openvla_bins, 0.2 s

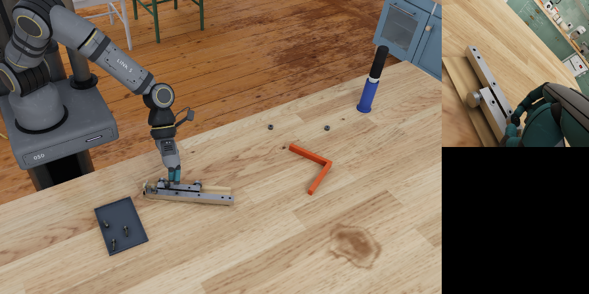R -120 81 1056, -2 72 70, 22 68 -70, 6, tips 14 27 90, 15 53 91, 6 37 55. Base. Camera 846, 1 -72 -70

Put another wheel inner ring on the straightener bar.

129 141 127 129 132 131 12 128 128 128 128 128 128 128 128 128 128 128 128
